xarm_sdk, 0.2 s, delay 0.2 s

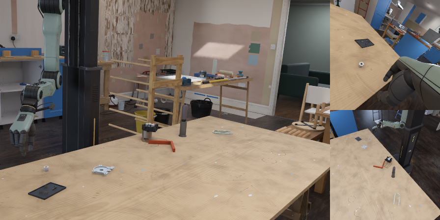R 429 337 60, -4 8 -100, 87 50 0, 19, tips 19 29 148, 20 83 150, 8 52 89, -13 48 79. Base. Camera 1219 1716 615, -76 -61 -22, -63 77 7
arm.set_servo_cartesian([429.1, 337.0, 60.5, 179.8, -5.0, 119.9])
arm.set_gripper_position(144)
arm.move_thumb(19.2, 29.2, 148.3)
arm.move_index(20.1, 83.3, 150.0)
arm.move_middle(7.8, 52.2, 89.3)
arm.move_ring(-13.3, 48.0, 79.3)
base.move(0.0, 0.0, 0.0)

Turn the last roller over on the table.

arm.set_servo_cartesian([427.6, 388.8, 59.5, 179.8, -5.0, 119.9])
arm.set_gripper_position(146)
arm.move_thumb(19.4, 29.8, 148.4)
arm.move_index(19.9, 83.5, 150.0)
arm.move_middle(7.7, 52.2, 89.4)
arm.move_ring(-13.3, 48.0, 79.4)
base.move(0.1, 0.0, 0.0)
